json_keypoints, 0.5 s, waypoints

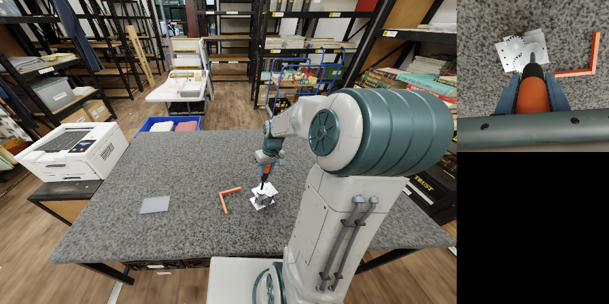R 462 2 255, 0 0 -100, -31 95 0, 31. Base. Camera 7 153 765, 75 2 -66, 3 -100 0
{"arm": {"points": [462.0, 2.6, 375.1, 470.3, -22.2, 255.1, 454.1, 26.7, 255.0]}, "base": [0.0, 0.0, 0.000]}

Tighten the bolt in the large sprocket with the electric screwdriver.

{"arm": {"points": [462.9, 2.5, 368.6, 465.5, -7.1, 248.6, 459.2, 11.9, 248.6]}}
